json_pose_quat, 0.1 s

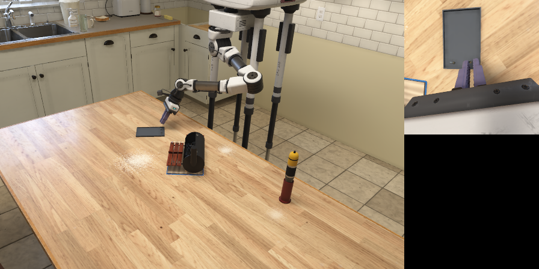R 633 -5 51, 44 -20 -88, -41 -91 0, 9. Base. Camera 1571 1298 891, -60 -63 -50, -74 67 4
{"arm": {"position": [0.633, -0.005, 0.051], "rotation": [0.052, 0.946, -0.206, 0.244], "gripper": 0.009}, "base": [0.000, 0.000, 0.000]}

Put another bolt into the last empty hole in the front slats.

{"arm": {"position": [0.632, -0.007, 0.050], "rotation": [0.037, 0.953, -0.128, 0.271]}}
